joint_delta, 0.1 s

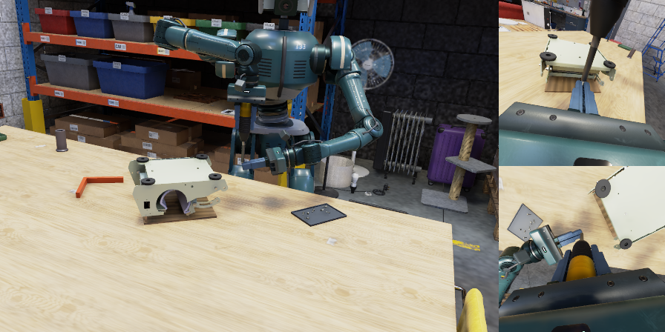R joints 106 33 -104 99 -77 83 63, 465 -128 261, 0 0 -100, 0 -100 0, 35. L joints 42 19 -65 80 -63 34 -77, 464 -117 131, 8 -97 -22, -100 -8 0, 2. Torso joints 415. Base. Camera 1680 -133 579, -94 2 -35, 0 100 6

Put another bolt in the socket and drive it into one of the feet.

R492500495503492492503465 L457480551479541528422498 B500500500
